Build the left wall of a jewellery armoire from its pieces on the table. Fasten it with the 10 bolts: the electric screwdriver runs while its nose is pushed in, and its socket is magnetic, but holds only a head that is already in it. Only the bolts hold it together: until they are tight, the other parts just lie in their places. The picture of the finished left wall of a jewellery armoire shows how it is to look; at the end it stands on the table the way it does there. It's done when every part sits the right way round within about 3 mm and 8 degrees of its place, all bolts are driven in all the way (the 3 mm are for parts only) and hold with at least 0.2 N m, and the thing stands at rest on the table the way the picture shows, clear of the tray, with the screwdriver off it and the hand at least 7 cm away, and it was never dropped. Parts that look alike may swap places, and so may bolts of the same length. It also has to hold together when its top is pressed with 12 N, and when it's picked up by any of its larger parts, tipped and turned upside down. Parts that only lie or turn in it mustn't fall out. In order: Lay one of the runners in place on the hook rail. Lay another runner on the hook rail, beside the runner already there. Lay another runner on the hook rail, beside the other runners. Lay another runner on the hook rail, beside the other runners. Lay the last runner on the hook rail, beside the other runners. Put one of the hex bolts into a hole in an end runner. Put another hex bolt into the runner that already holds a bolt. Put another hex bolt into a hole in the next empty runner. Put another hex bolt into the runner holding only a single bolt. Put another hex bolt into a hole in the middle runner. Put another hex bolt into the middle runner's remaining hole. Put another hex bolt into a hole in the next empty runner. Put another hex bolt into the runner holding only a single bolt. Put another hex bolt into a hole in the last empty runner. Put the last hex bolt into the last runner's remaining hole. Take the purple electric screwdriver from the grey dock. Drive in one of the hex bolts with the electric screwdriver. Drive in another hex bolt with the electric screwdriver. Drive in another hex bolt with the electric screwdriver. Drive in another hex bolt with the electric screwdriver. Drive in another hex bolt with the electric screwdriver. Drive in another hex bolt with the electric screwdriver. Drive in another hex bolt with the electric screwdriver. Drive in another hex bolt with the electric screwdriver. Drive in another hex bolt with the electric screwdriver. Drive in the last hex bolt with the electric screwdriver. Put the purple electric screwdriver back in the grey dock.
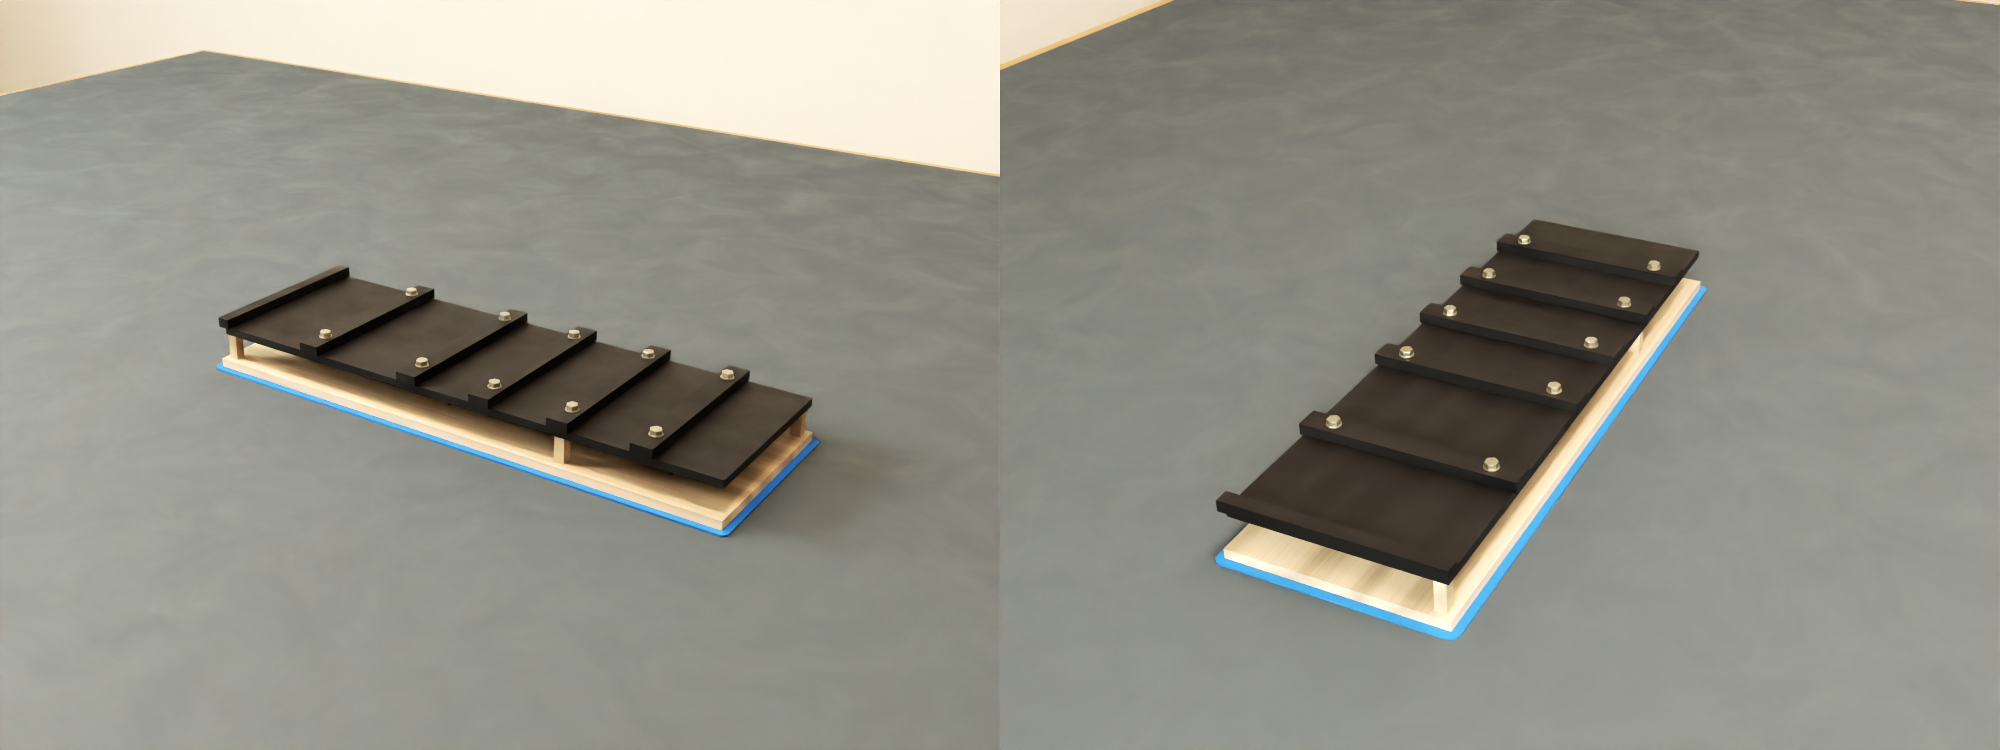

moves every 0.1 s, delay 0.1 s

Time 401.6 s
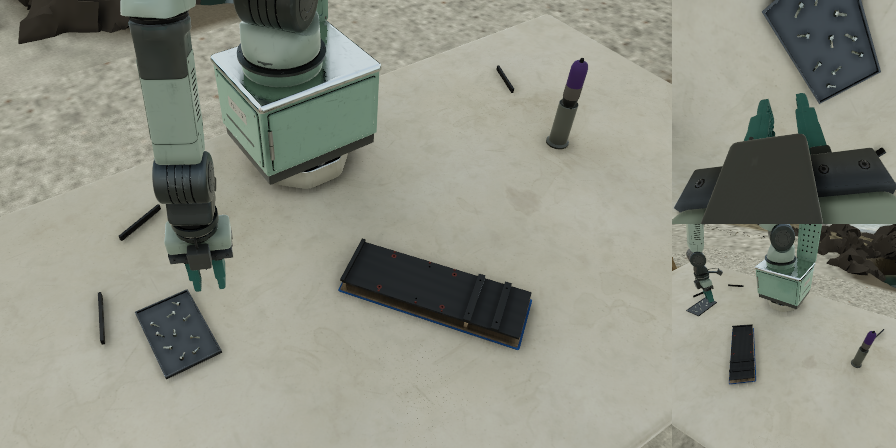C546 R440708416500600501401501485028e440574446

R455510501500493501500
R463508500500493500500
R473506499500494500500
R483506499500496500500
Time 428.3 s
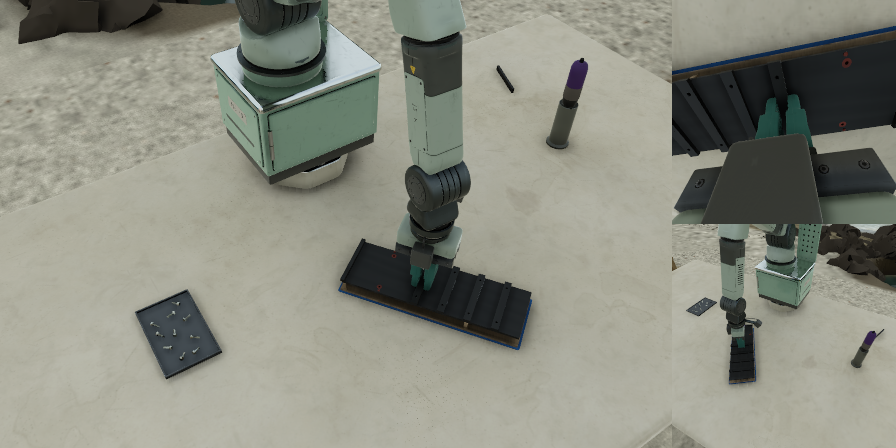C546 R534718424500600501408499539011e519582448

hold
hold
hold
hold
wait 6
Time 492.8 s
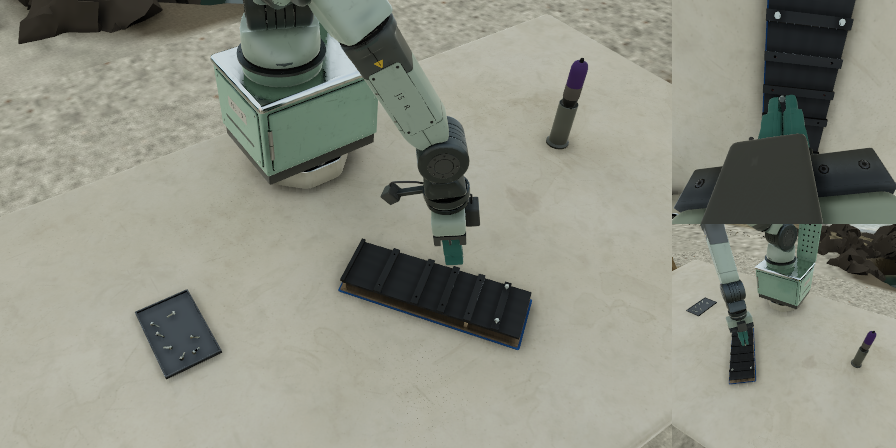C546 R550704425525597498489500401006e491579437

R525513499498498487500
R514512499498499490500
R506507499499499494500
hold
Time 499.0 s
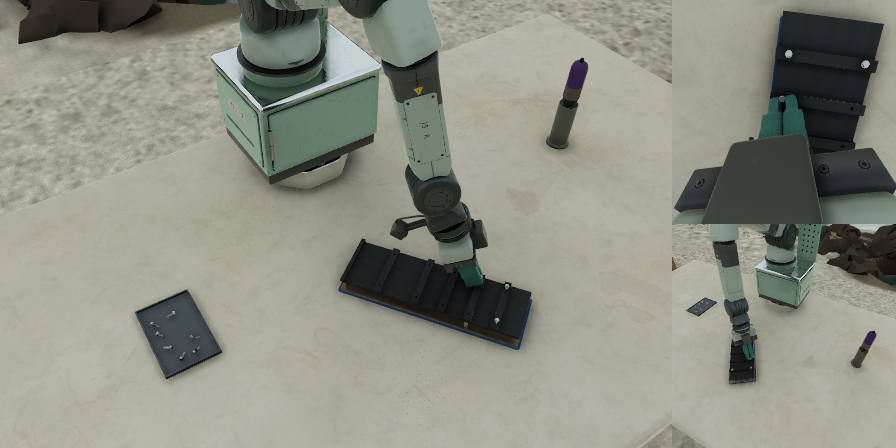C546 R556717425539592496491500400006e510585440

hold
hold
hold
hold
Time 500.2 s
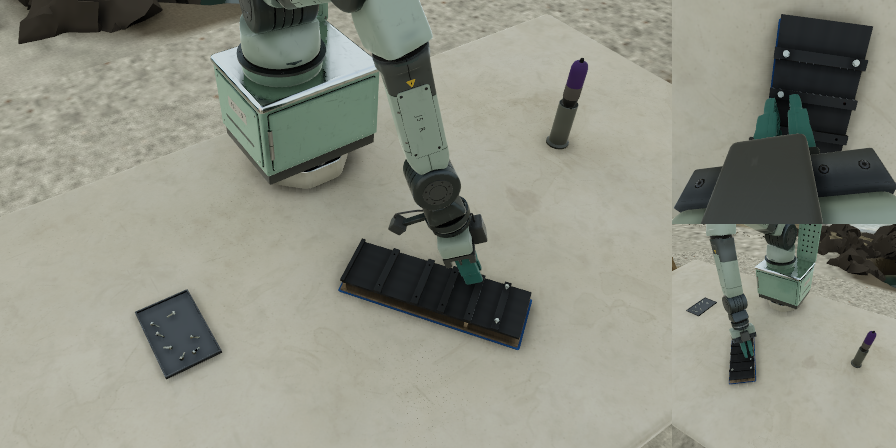C546 R555712424539592496491500400018e504582439

R458481489501501511500
R454484491502500513500
R452487489501500514500
R450490489502501515500e470494503
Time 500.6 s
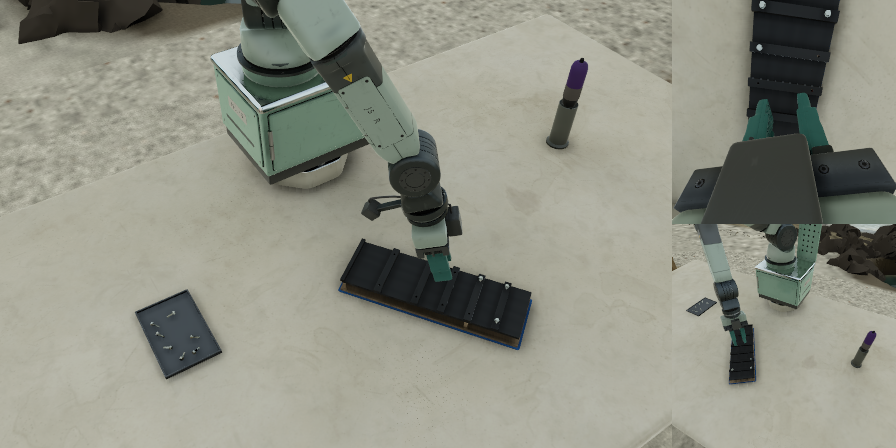C546 R536703420523597498491500400030e475579434

R449493490502501515500
R448495490502501514500
R451496490501500514500
R451497489501500515500
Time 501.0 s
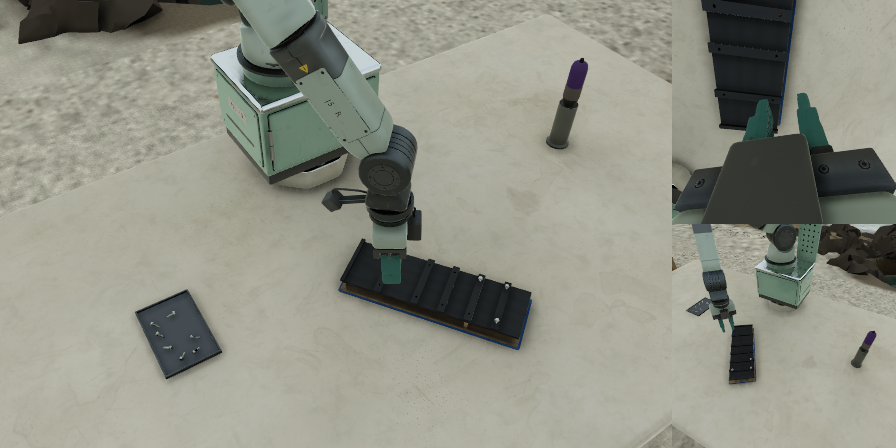C546 R517700416505600500490500401030e467577436

R449499488502501515500e491500501
R449501488502501515500
R451501490502501514500
R452500490501500515500
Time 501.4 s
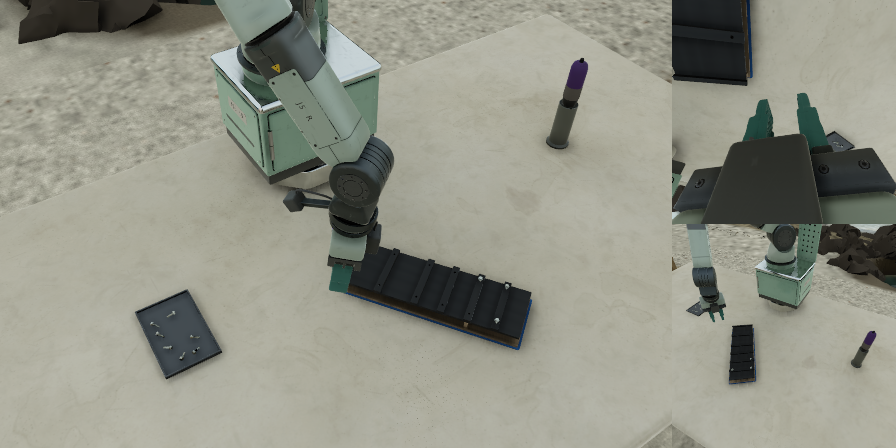C546 R496700411484599502489501401030e464577437

R451501490501500515500e497504497
R452502490501501515500
R449502491502501515500
R450502492502500515500
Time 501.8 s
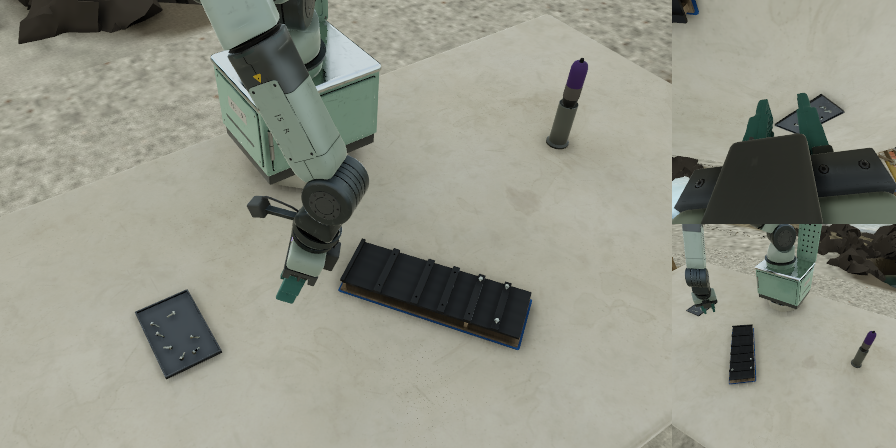C546 R475700407464593504488500401030e462578436

R450504490502500515500
R451507489502501515500e497517490
R452511489502501515500
R452513489501500515500
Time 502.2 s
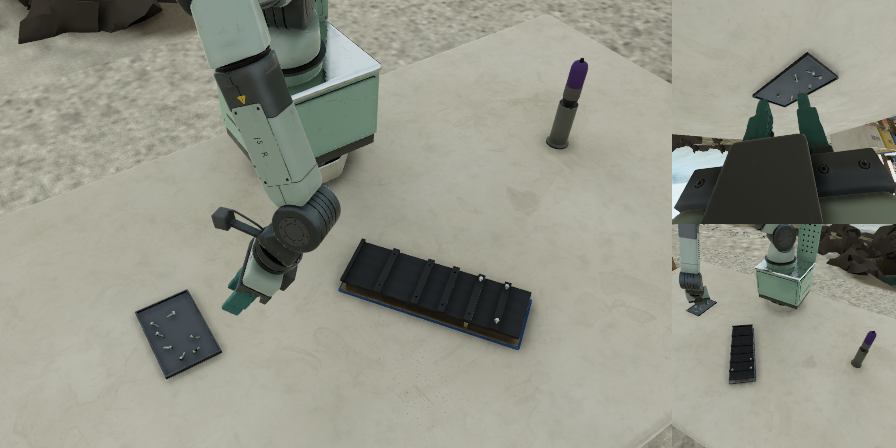C546 R454702403445583508487501401030e462583433

R454515489501500514500
R457516490502500514500
R466518493502500515500e504535486
R475520495501500514500
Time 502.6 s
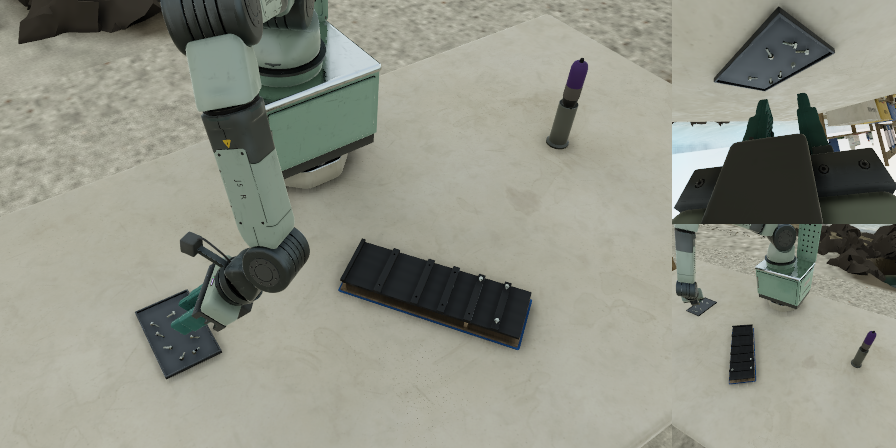C546 R434708399429570511486501401030e462594427

R486519496501500512500
R494515497501500509500
R498508499
hold
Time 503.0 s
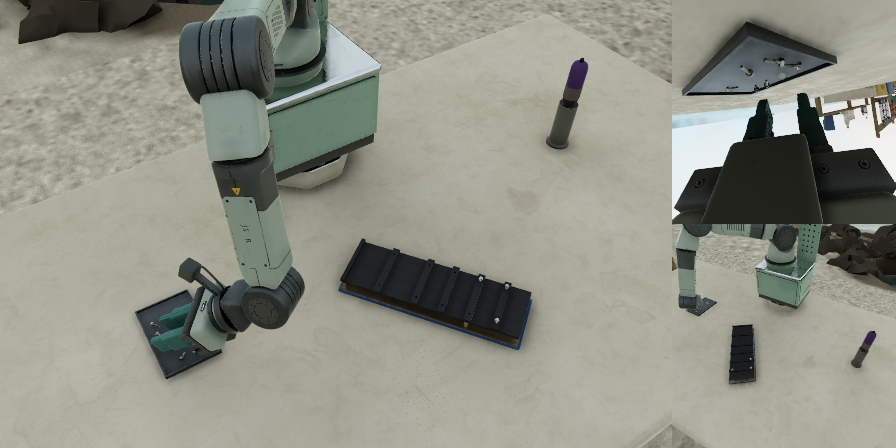C546 R427715397418556512485500401030e465608423

hold
hold
hold
R500500500500500500481
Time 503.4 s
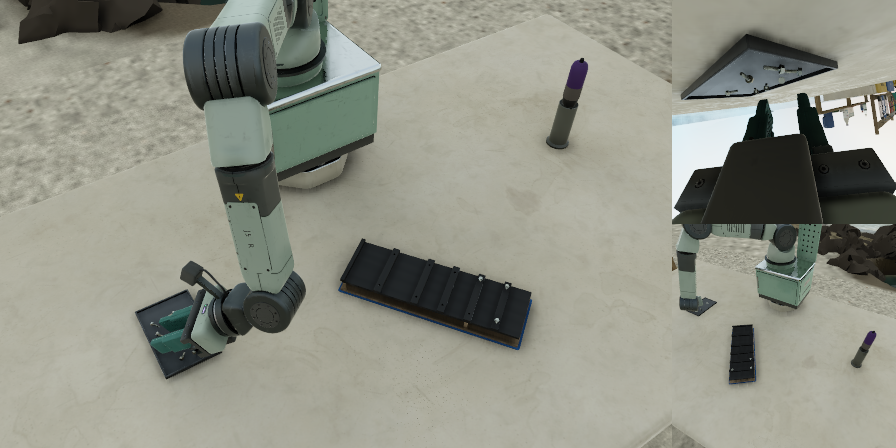C546 R427716397418555512486500401030e466609422

R501501500
R501503500500501500500
R501505499
R501505498500501500500
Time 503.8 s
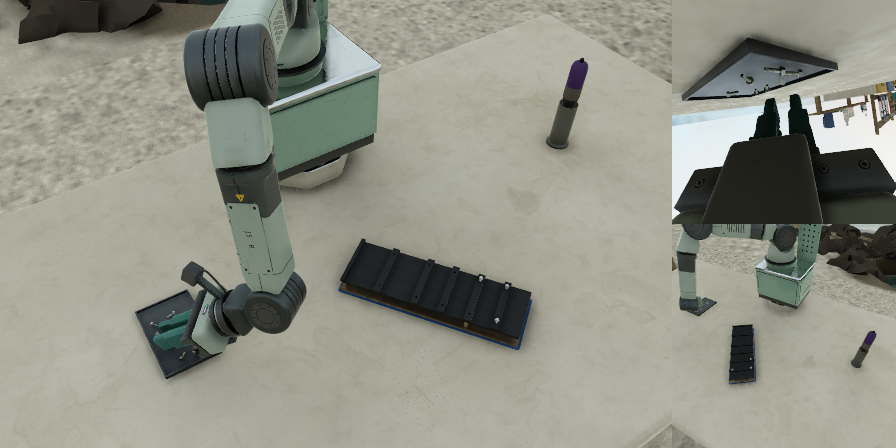C546 R427717397418555513485500401011e466610422

R501505498500501500500
R500505499
R500505500
R500504500
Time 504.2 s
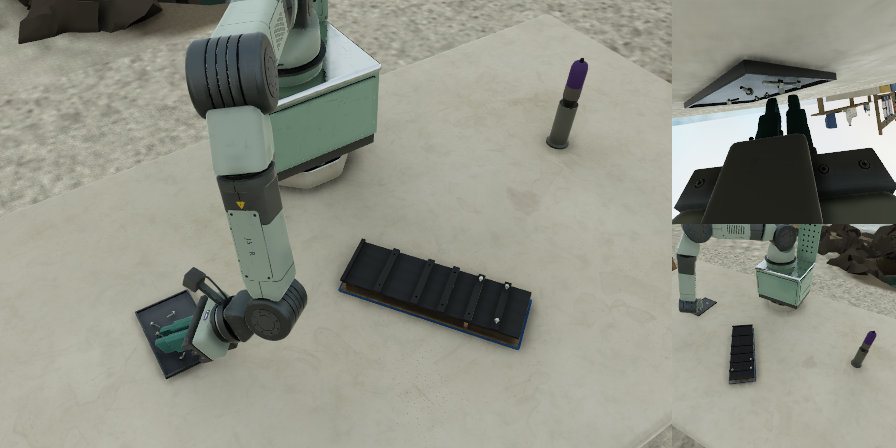C546 R427719396418555514484500401011e466612422

R500504500
R499504500
hold
R500502500
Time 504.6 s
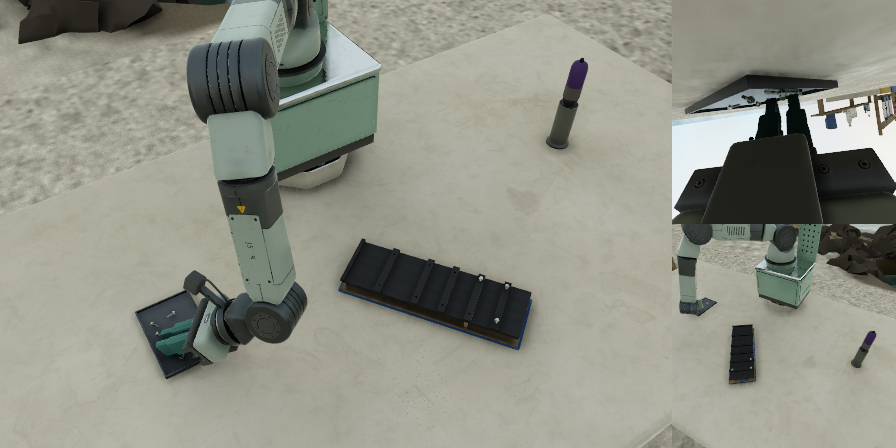C546 R427720396418555514484500401011e466614421

R500501500500500500489
R500501500
hold
hold
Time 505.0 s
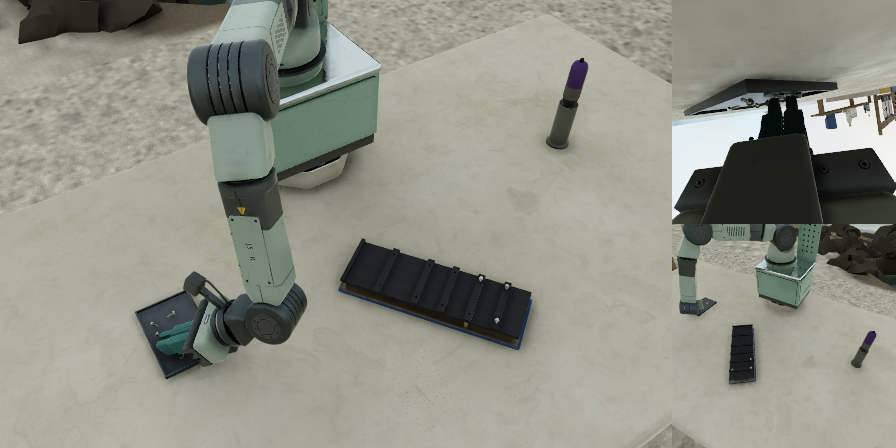C546 R427721396418555514484500401006e466614421

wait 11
R503495501
R506488502
R515481502499501497500
R526477503499502494500
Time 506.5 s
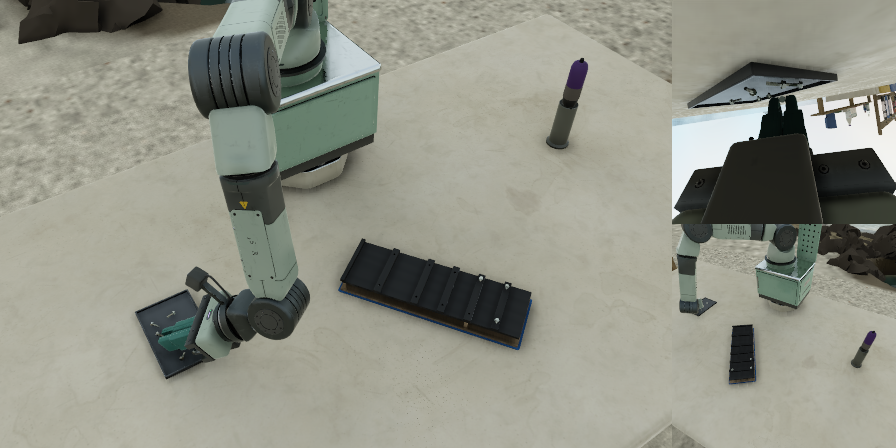C546 R429717397418556513484500401006e467612422

R537478503499502490500e500469508
R544480503498503487500
R547484503497503485500
R549487503497503485500
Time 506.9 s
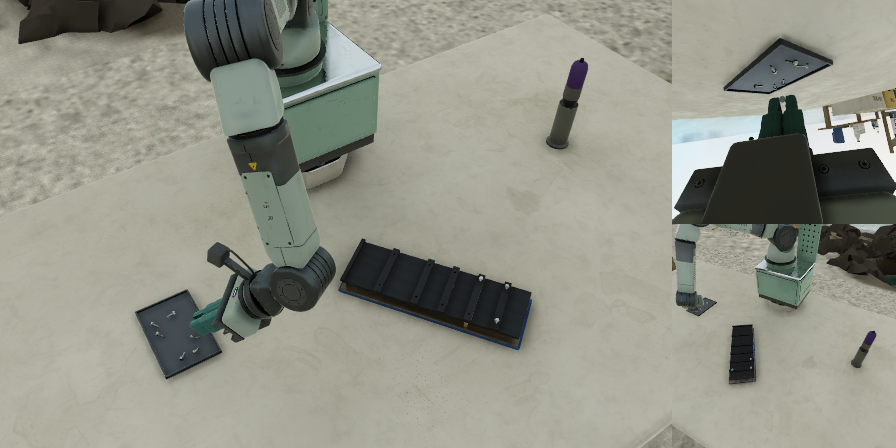C546 R445709398428568514481500402006e467599425

R550489502497503484500e498480509
R550490503497503484500
R548491504497503485500
R549492504496503485500
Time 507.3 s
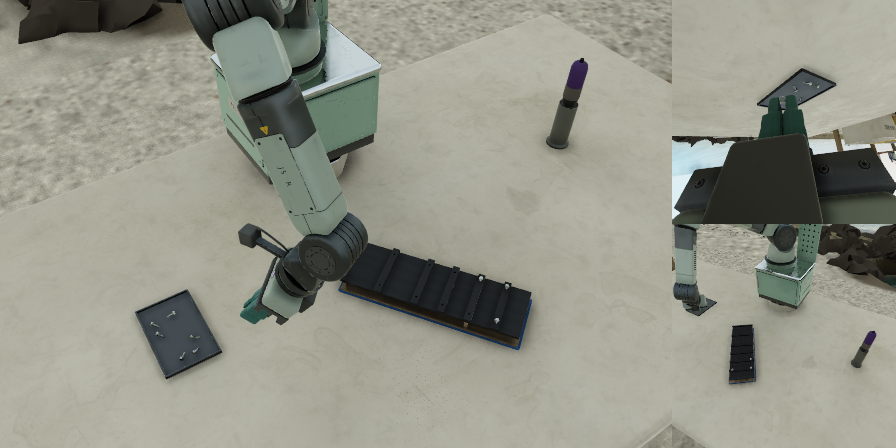C546 R466704399446583513477500403006e467590429

R549494504496503484500e497489506
R550497505496503484500
R552498505496503484500
R551498505496502485500
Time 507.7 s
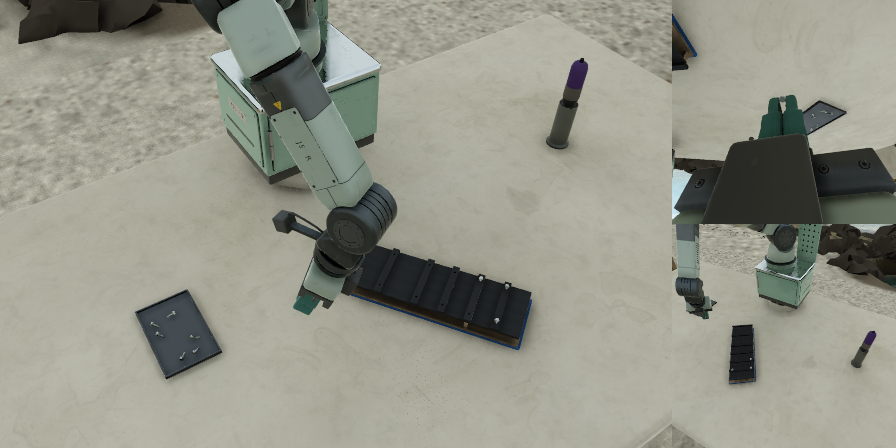C546 R487702401466594510473500404006e468585431

R550498505495502485500e501497502
R550500505495503484500
R549502505496503485500
R551502505495503485500
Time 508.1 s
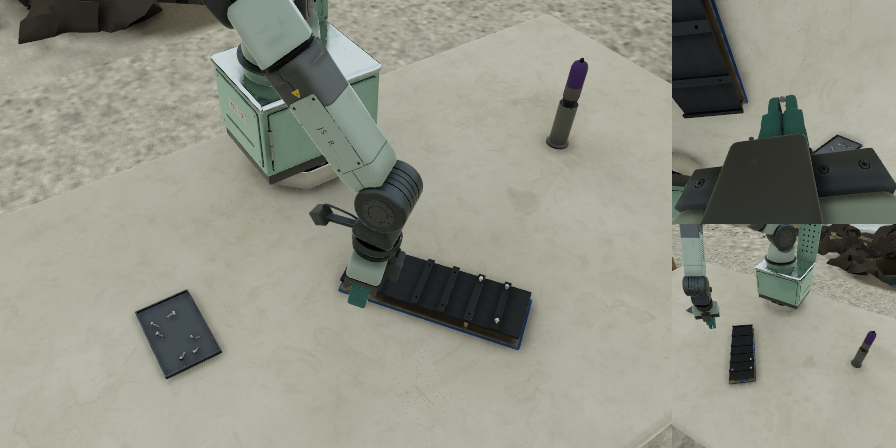C546 R508702403488599504469500405006e469583432

R551503505495502485500
R551503505495502484500
R550505505495503485500
R547506504494503485500
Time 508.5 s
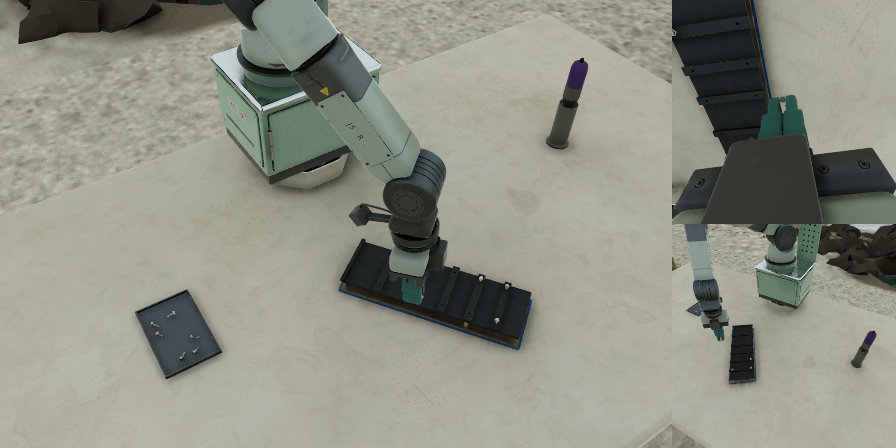C546 R530703406509600497466500406006e474584432

R544509504494503485500e526501502
R536510504494503485500
R525514505495502488500
R516512504495501490500
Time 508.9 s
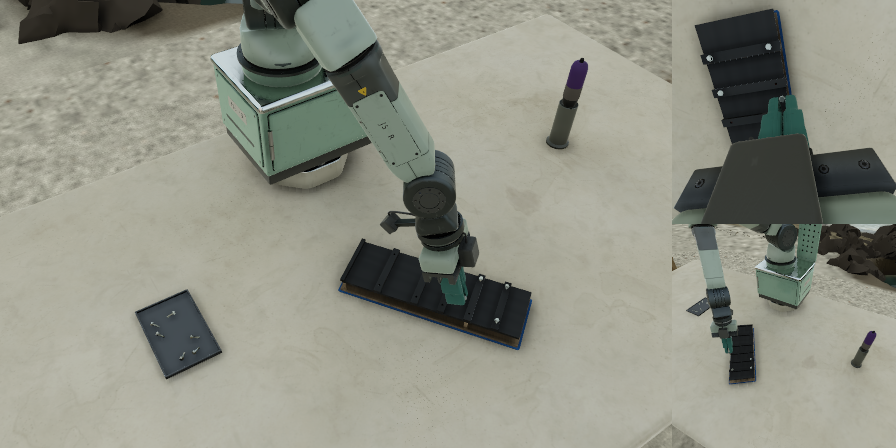C546 R548708408531594487462500408006e491583434

R508505502497501494500
R504498499498501497500e523494513
hold
R500500500
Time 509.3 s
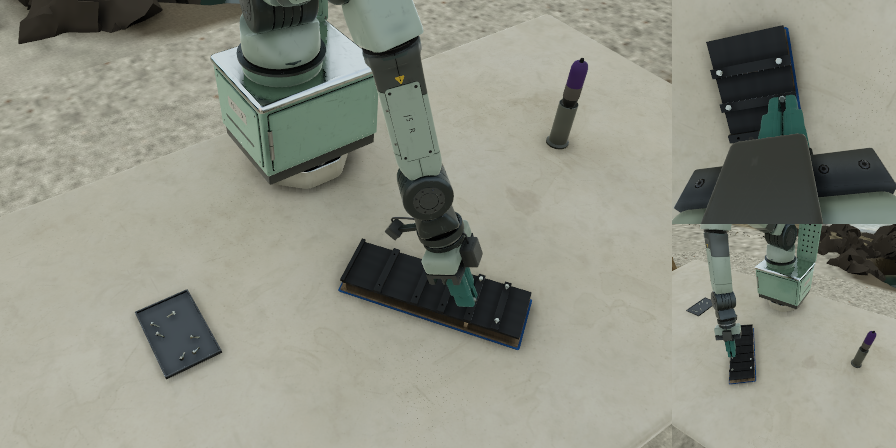C546 R550709408536592484461499408006e503581440

hold
hold
R499501499
R499503498
R498505499
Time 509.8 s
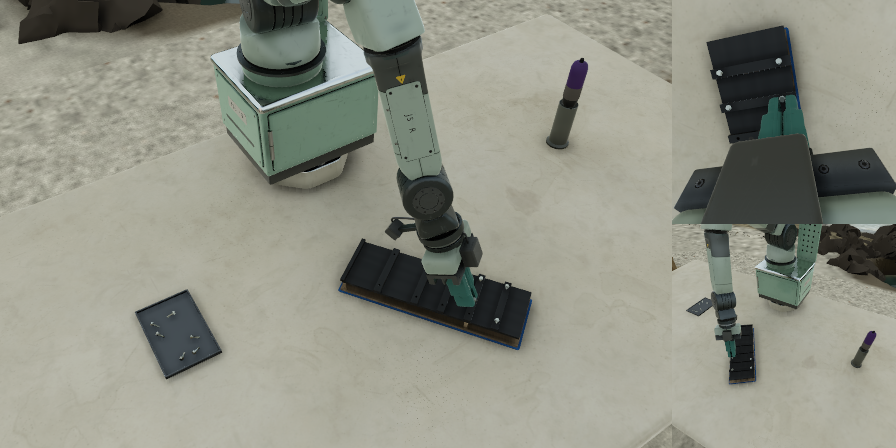C546 R550709408536592484460499408006e504581440

R497506500e507504501
R498507500
R499508501
R499507501
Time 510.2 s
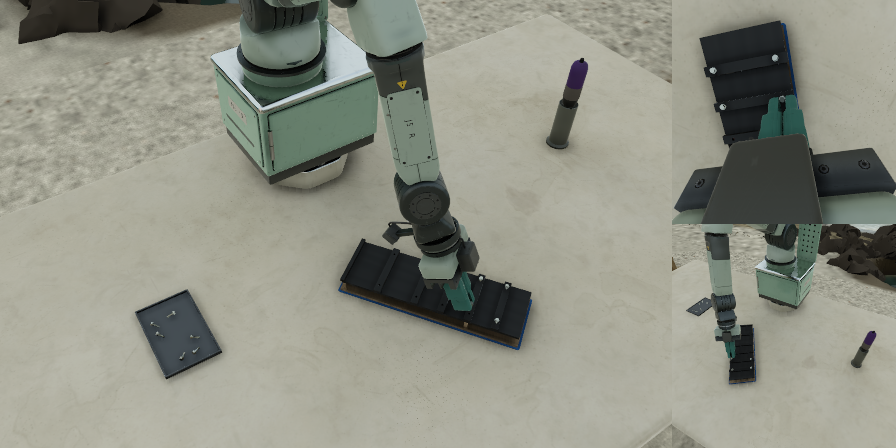C546 R549712408536592484461499408006e506583440

R500505501
R500504500
R500503500
R500503500
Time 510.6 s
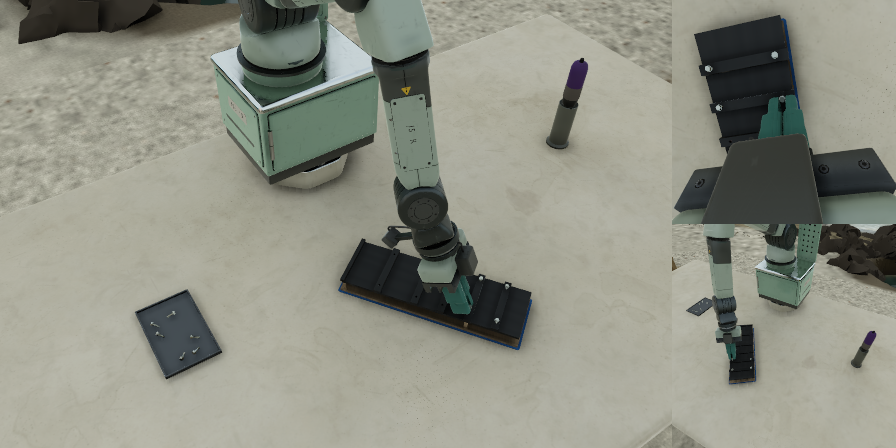C546 R549714408536592484460499408006e508584440

hold
R500502500
hold
R501502500
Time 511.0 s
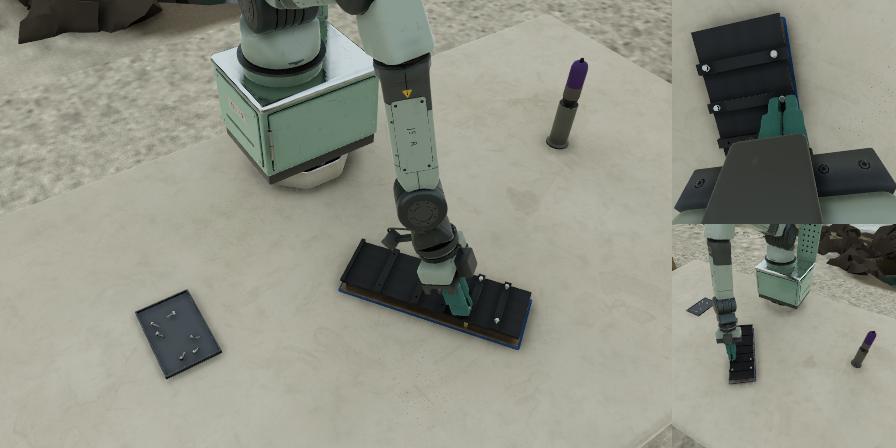C546 R549715408536592484460499408006e509585440

hold
R501502500
hold
hold
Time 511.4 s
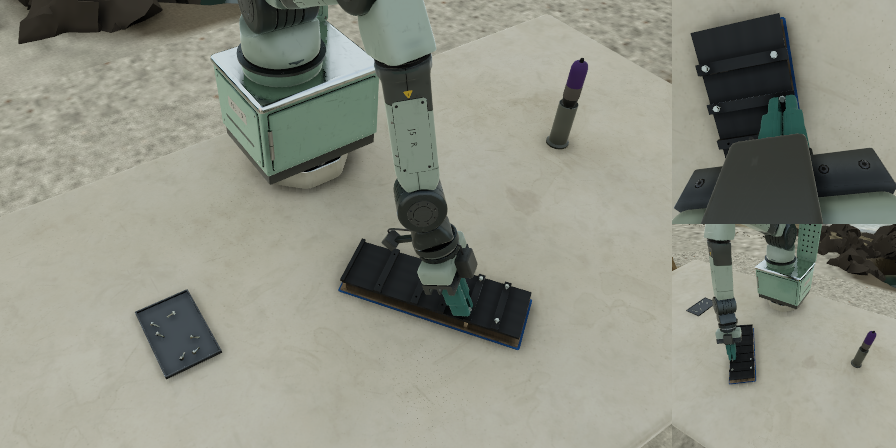C546 R549715408536592484460499408006e510585440

hold
hold
hold
hold
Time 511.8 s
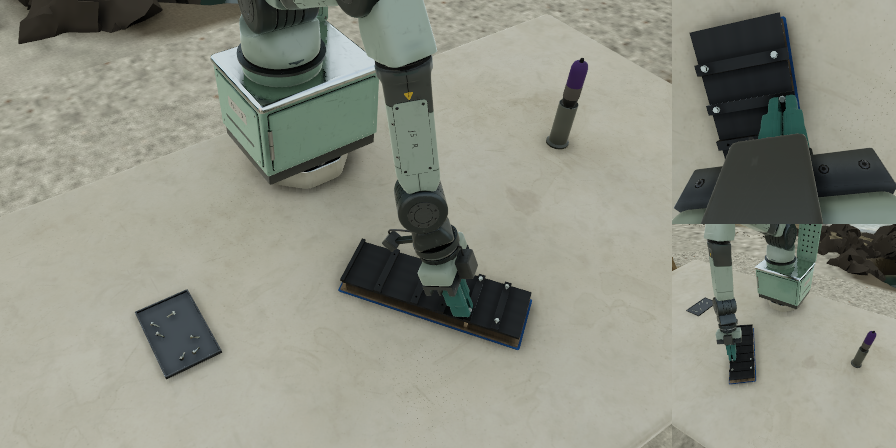C546 R549716408536592484460499408006e510586440

hold
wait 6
R500501500
R500501500500500500514
R500501500500500500508
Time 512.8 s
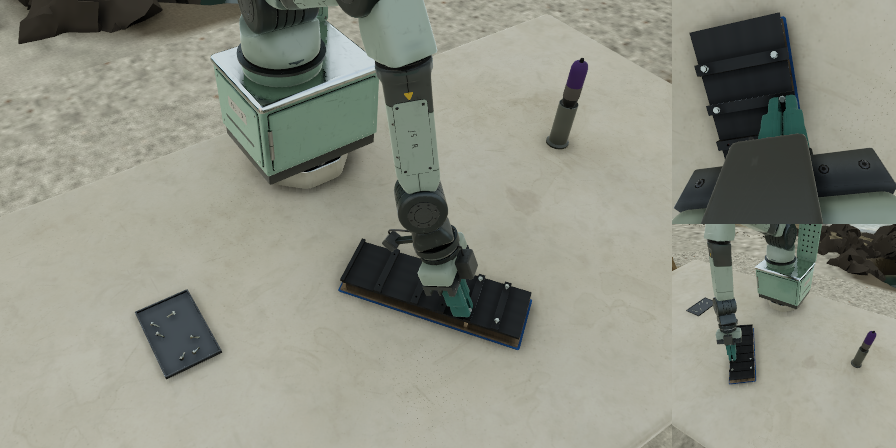C546 R549716408536592484460499408006e510586440

hold
hold
R500499500
R500498500
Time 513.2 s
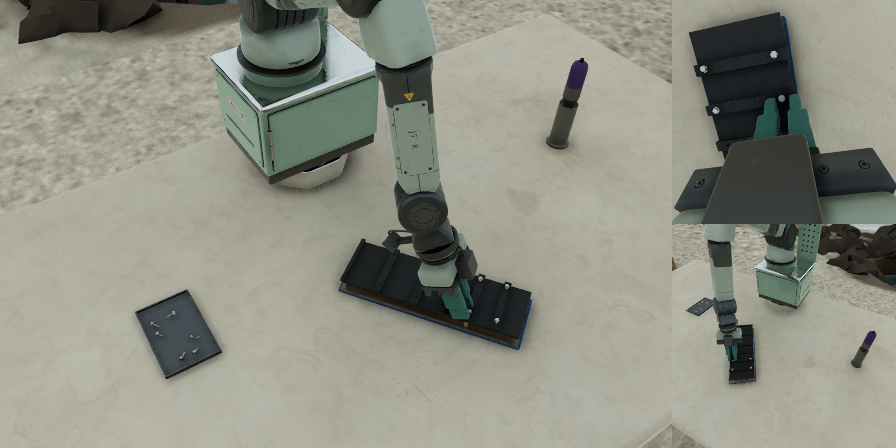C546 R549716408536592484460499408014e510586440

R499494500
R496488500
R491482500500499500516
R481481500501498501500
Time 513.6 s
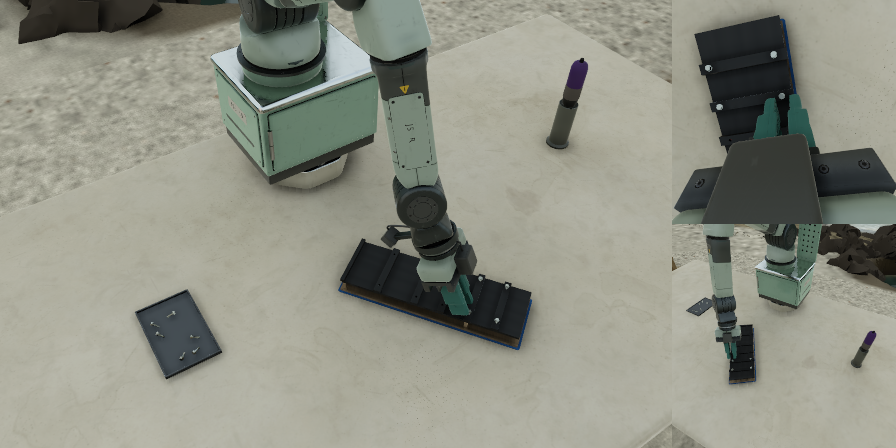C546 R548712408536592484461499408014e508584440

R473483500502498502500
R470486499502498503500e426500481
R473490498501497503500e428508484
R474492498501497502500e440509490
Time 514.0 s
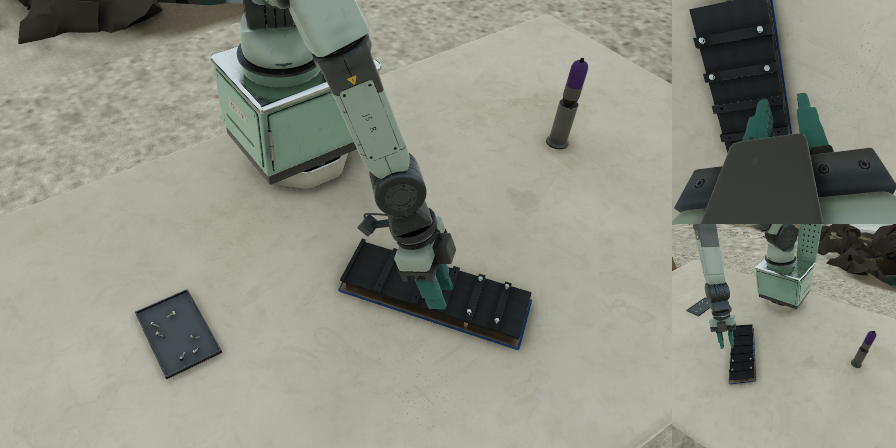C546 R536705407533593487464500407030e479580434

R473493498501497502500
R461493498501496504500
R451493499502495505500
R446494498502495505500e441507509
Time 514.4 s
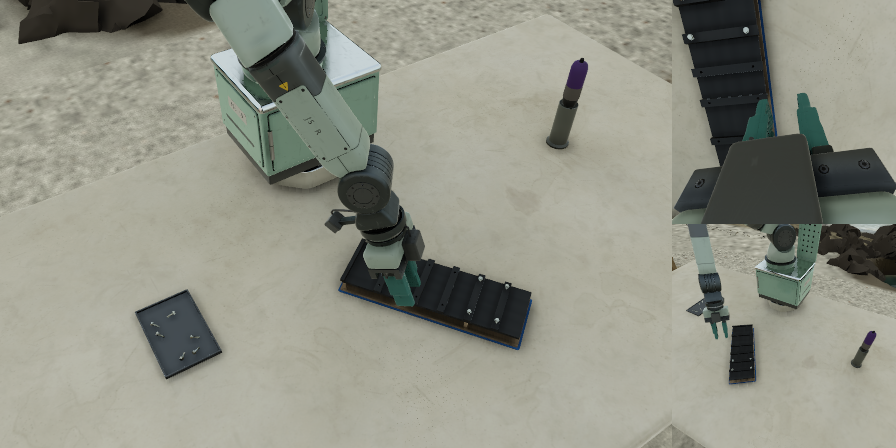C546 R523702407530595489469499405030e463582434

R447496497502495505500
R444498496502495505500
R445500497502495505500
R447502498501495506500
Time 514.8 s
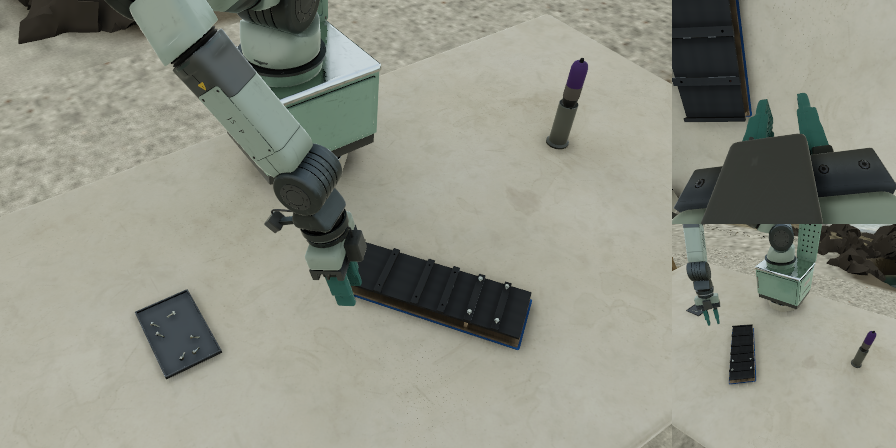C546 R499701405524597494476500403030e440584438

R448503498501495506500e469505514
R448503497501495506500
R449504497501495505500
R448506497501495505500
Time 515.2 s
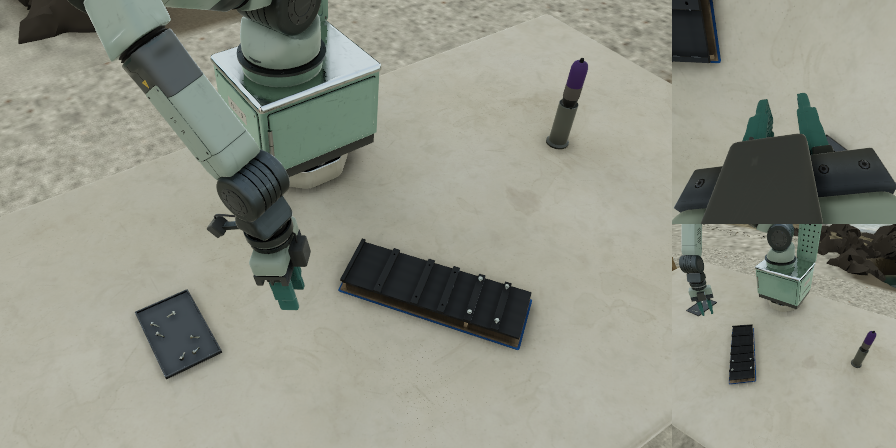C546 R475702404515599498484500401030e424586446

R446509497501495506500
R447512498501494506500e479511511
R448515498500494506500
R452518498500495506500
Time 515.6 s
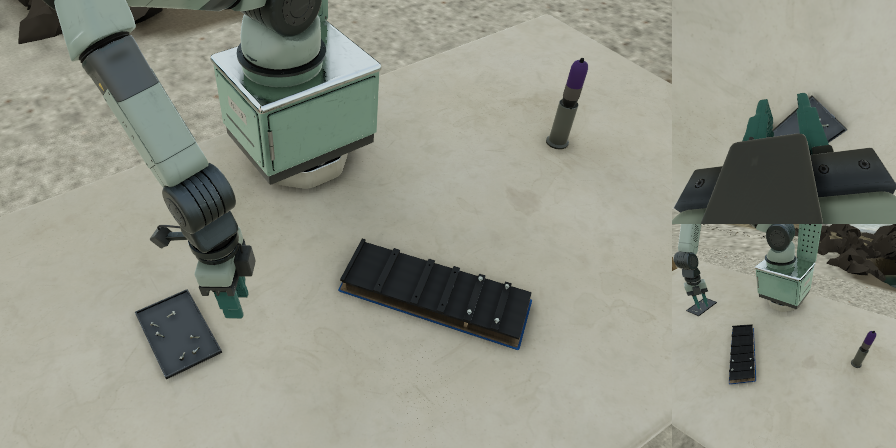C546 R455706403509600500491501400030e417589450

R455519498500495506500
R462520498500495506500
R474519497500495506500e496514496
R484517497500496505500
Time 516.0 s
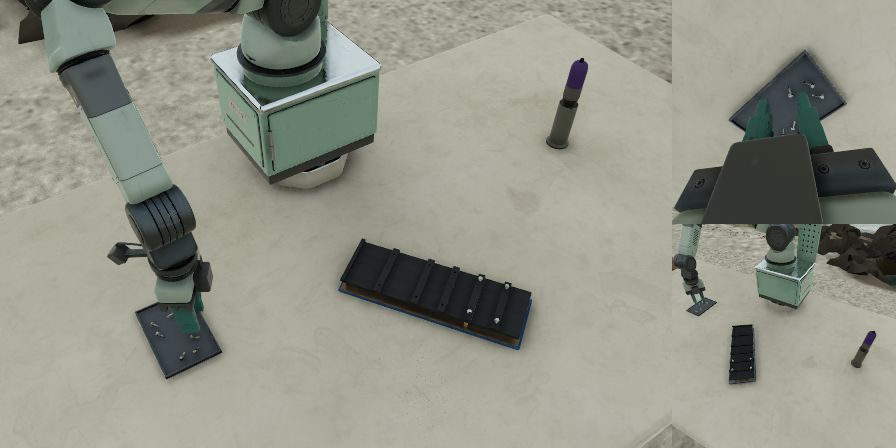C546 R438714403501600500499500400030e412595452

R492514498500497504500
R497508499
hold
hold
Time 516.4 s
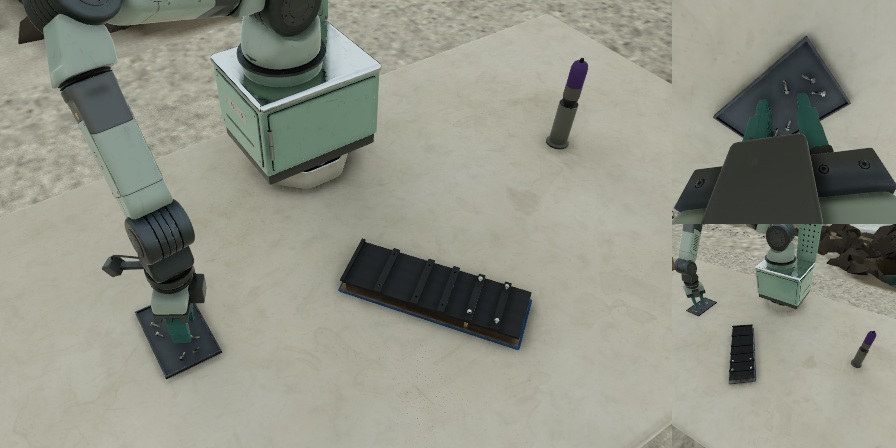C546 R434719402496600500503501400030e412599450

hold
hold
hold
R500500500500500500481
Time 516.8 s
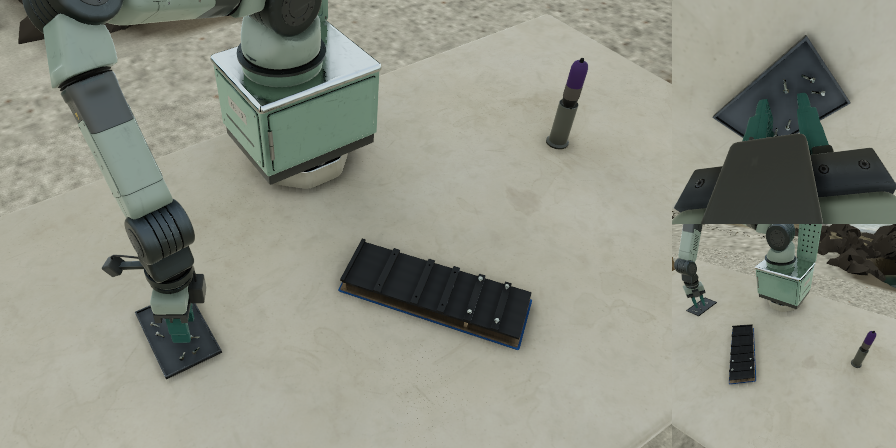C546 R435719402496600500502500400030e412599450

R500501499500501500500
R500503498
R501504498500502500500
R501505499
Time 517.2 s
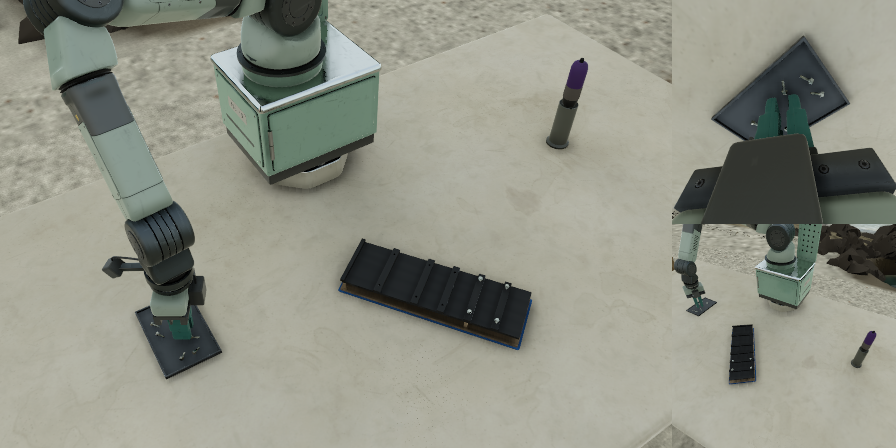C546 R435720401496600500501500400011e412599449

R500505499500501500500
R500505499
R501504499
R501504500
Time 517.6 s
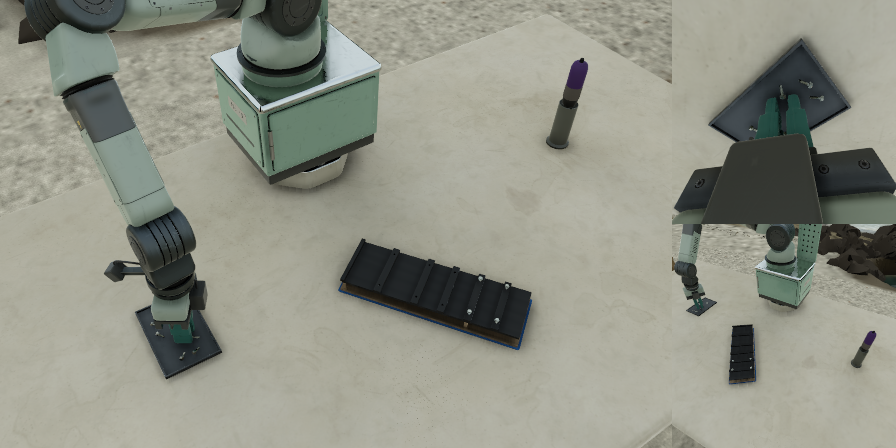C546 R435722401496600500500500400011e413601448

R500504500
R499503500
R499503500
hold
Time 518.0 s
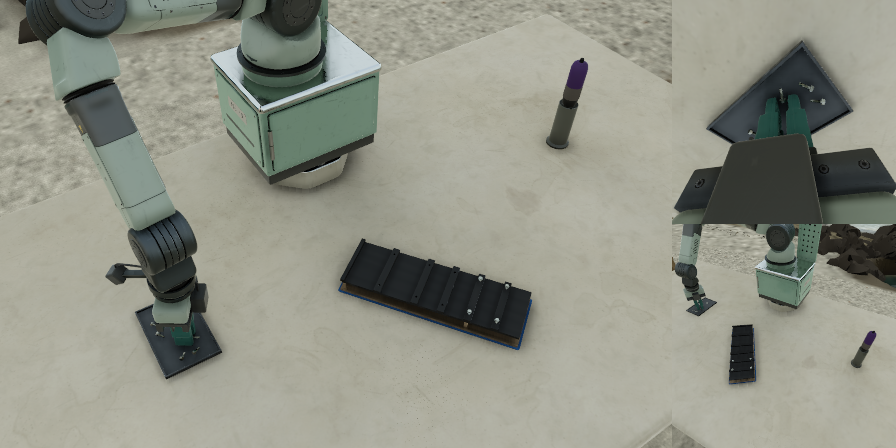C546 R435723401496600501500500400011e413602447

hold
hold
R500501500500500500489
hold
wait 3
